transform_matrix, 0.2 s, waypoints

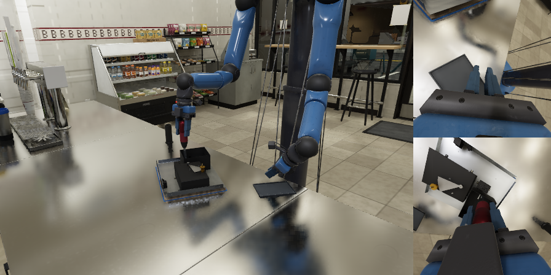R 566 -140 190, 15 4 -99, 26 -97 0, 36. L 385 208 60, -6 -69 -72, -94 -20 26, 16. Base. Camera 1234 820 597, -60 -72 -35, -76 65 -3
right matrix: 0.954 0.258 0.150 0.566 0.255 -0.966 0.041 -0.140 0.156 0.000 -0.988 0.190; gripper: 0.036
left matrix: 0.322 -0.945 -0.058 0.385 -0.699 -0.196 -0.688 0.208 0.639 0.262 -0.724 0.060; gripper: 0.016
base: 0.000 0.000 0.000

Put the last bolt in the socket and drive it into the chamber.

right matrix: 0.954 0.258 0.151 0.566 0.256 -0.966 0.036 -0.140 0.155 0.004 -0.988 0.191; gripper: 0.000
left matrix: 0.322 -0.945 -0.056 0.385 -0.699 -0.197 -0.688 0.208 0.639 0.261 -0.724 0.060
base: 0.000 0.000 0.001
